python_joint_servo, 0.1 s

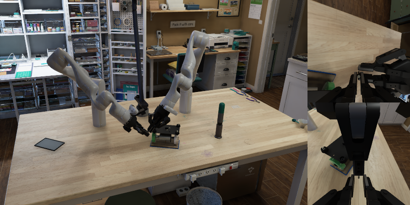R joints -39 54 -57 105 -4 36 91, 502 -148 140, 0 71 -71, 100 0 0, 20. L joints 17 42 -22 89 -27 34 -11, 502 -107 157, 1 -58 -82, 0 -82 58, 7. Camera 1773 -578 891, -86 33 -39, 35 94 1
right.servo_j([-0.683, 0.949, -0.996, 1.826, -0.062, 0.632, 1.581])
right.gripper.move(0.020)
left.servo_j([0.298, 0.733, -0.387, 1.561, -0.475, 0.592, -0.190])
left.gripper.move(0.007)

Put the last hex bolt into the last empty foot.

right.gripper.move(0.017)
left.gripper.move(0.000)
